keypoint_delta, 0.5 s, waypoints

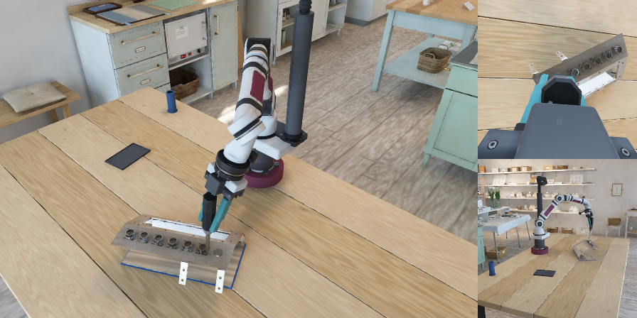R -68 600 590, -33 94 -8, -70 -19 69, 28. Camera 850, 0 59 81, 100 0 0

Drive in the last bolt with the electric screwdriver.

R497511501480495519518506481
